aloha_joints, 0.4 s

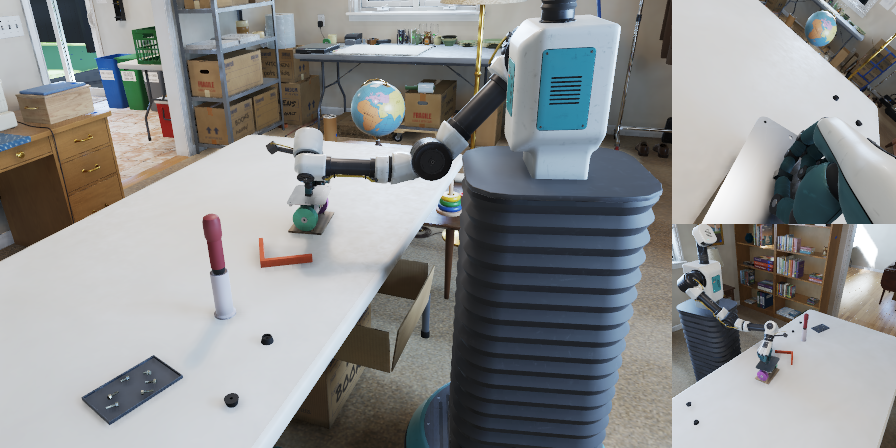R joints 38 -12 57 -51 -94 97, 571 -238 91, 9 -7 -99, -3 -100 7, 0, tips 17 35 106, 19 53 108, 7 44 66, -10 42 58, -21 41 53. Torso joints 357. Base. Camera 247 1183 682, 16 -89 -43, -99 -16 -4
[0.671, -0.212, 0.989, -0.890, -1.646, 1.686, 0.00, 0.017, 0.035, 0.106, 0.019, 0.053, 0.108, 0.007, 0.044, 0.066, -0.010, 0.042, 0.058, -0.021, 0.041, 0.053, 0.357, 0.000, 0.000, 0.000]

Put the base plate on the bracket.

[0.715, -0.212, 0.912, -0.876, -1.701, 1.796, 0.00, 0.018, 0.038, 0.105, 0.019, 0.049, 0.106, 0.007, 0.044, 0.066, -0.010, 0.042, 0.058, -0.021, 0.041, 0.052, 0.357, 0.000, 0.000, 0.000]
